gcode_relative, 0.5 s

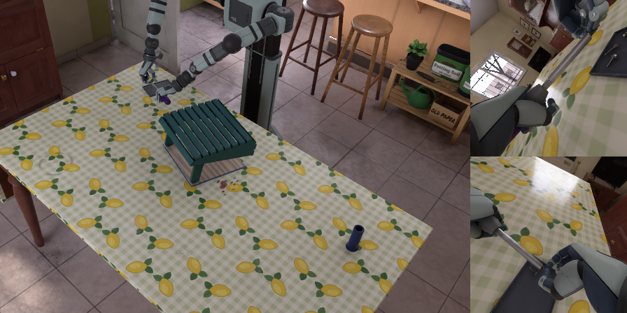R 535 -219 52, -18 41 -90, 89 -32 -32, 0, tips 15 35 90, 16 45 92, 6 37 52, -8 36 47. L 601 -91 25, 33 -10 -94, -83 44 -34, 0, tips 29 -52 87, 17 -30 59, 5 -29 58, -8 -26 54. Base. Camera 1823 1338 1449, -58 -44 -69, -65 75 7

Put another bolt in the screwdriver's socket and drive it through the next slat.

T1 G91 G1 X0.8 Y1.8 Z0.8
T2 G91 G1 X0.1 Y-0.3 Z-0.1
T2 M100 (index) -0.4 0.0 1.0
